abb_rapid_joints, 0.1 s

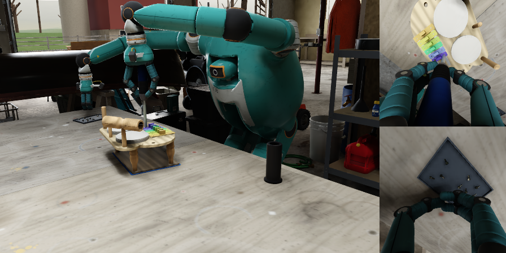R joints 74 88 -67 71 -80 73 125, 502 -554 39, 0 0 -100, 57 82 0, 0, tips 0 -5 128, 12 3 129, -12 4 130. L joints 114 42 -70 73 -84 100 10, 570 84 208, -5 3 -100, 69 -72 -6, 17, tips 0 17 145, 12 -17 146, -12 -16 147. Torso joints 413. Base. Camera 1105 1008 383, -59 -76 -26, -79 62 -3
T_ROB_R: MoveAbsJ [73.6,88.0,-66.8,71.2,-80.3,73.0,125.4], vmax, fine, tool0;
T_ROB_R: g_MoveTo 0.0;
T_ROB_R: Set_thumb [0.0,-5.3,128.4];
T_ROB_R: Set_index [11.5,3.2,129.4];
T_ROB_R: Set_middle [-11.5,3.9,129.7];
T_ROB_L: MoveAbsJ [113.7,42.5,-70.1,72.6,-83.9,100.5,9.7], vmax, fine, tool0;
T_ROB_L: g_MoveTo 16.9;
T_ROB_L: Set_thumb [0.0,17.4,144.7];
T_ROB_L: Set_index [11.5,-17.3,145.7];
T_ROB_L: Set_middle [-11.5,-15.9,146.8];
Set_torso [413.5];
Set_base [0.0,0.0,0.0];

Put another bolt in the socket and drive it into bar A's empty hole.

T_ROB_R: MoveAbsJ [73.7,88.0,-66.8,71.1,-80.3,73.0,125.4], vmax, fine, tool0;
T_ROB_R: Set_thumb [0.0,-4.9,128.4];
T_ROB_R: Set_index [11.5,2.8,129.1];
T_ROB_R: Set_middle [-11.5,2.5,128.9];
T_ROB_L: MoveAbsJ [113.7,42.3,-70.2,72.0,-83.8,100.5,9.2], vmax, fine, tool0;
T_ROB_L: g_MoveTo 2.0;
T_ROB_L: Set_thumb [0.0,-7.4,131.8];
T_ROB_L: Set_index [11.5,7.9,132.8];
T_ROB_L: Set_middle [-11.5,2.2,139.5];
Set_base [0.0,0.2,0.0];
